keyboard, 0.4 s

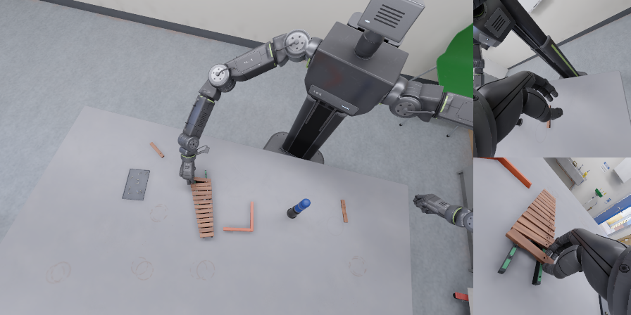R -152 1104 371, 0 100 -3, -10 -3 -99, 12, tips 13 27 104, 20 51 105, 6 51 105, -8 36 47, -18 35 43. L 755 907 205, 1 100 -1, 41 -1 -91, 21, tips 12 -22 105, 20 -56 105, 5 -56 105, -8 -34 56, -18 -33 50. Base. Camera 1137, 5 92 40, 100 -5 0

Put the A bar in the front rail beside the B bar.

R> d1 f1 w2 z5 thumb -1 -11 2 index 1 5 1 middle 0 6 2 L> x1
